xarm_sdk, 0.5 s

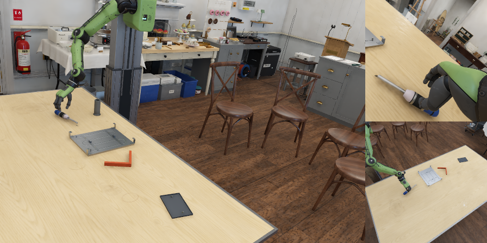R 227 -607 831, 1 -5 -100, 25 -97 5, 37, tips 16 26 123, 23 78 125, 6 76 124, -10 40 64. Base. Camera 2032 -1304 1657, -67 63 -40, 63 76 15
arm.set_servo_cartesian([227.4, -607.2, 830.7, 177.2, 0.1, 14.6])
arm.set_gripper_position(326)
arm.move_thumb(15.6, 25.6, 123.0)
arm.move_index(23.2, 78.4, 125.5)
arm.move_middle(5.9, 76.4, 123.8)
arm.move_ring(-9.8, 40.0, 64.0)
base.move(0.0, 0.0, 0.0)

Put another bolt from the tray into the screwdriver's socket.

arm.set_servo_cartesian([221.7, -607.7, 827.3, 177.5, 0.2, 14.6])
arm.set_gripper_position(516)
arm.move_thumb(15.2, 9.9, 124.2)
arm.move_index(23.7, 83.1, 125.4)
arm.move_middle(6.3, 83.6, 125.0)
arm.move_ring(-9.8, 40.0, 66.7)
base.move(-0.2, 0.0, 0.0)
